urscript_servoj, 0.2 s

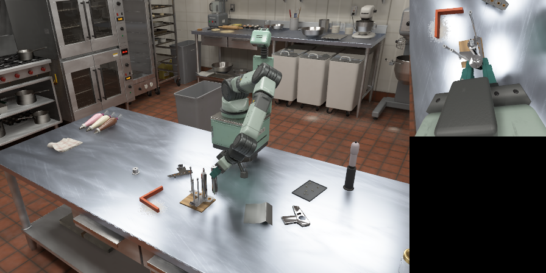R joints -58 62 -38 86 0 62 121, 455 148 161, 0 -63 -77, -100 -1 1, 24. Camera 1507 891 947, -72 -54 -43, -59 81 -4
servoj([-1.0198, 1.0773, -0.6614, 1.4941, 0.0000, 1.0781, 2.1034])
rq_move(191)

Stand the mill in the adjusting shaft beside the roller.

servoj([-1.0031, 1.1083, -0.6611, 1.4937, -0.0016, 1.0490, 2.1050])
rq_move(255)
